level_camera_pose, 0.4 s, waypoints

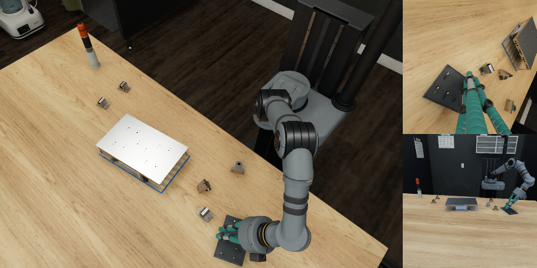R 68 1033 315, -54 80 26, -73 -60 33, 12. Base. Camera 1080, 0 83 56, 100 0 0
R517758329446580526427440533012 B500500500

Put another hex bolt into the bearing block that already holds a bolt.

R515758332448579532415451481010
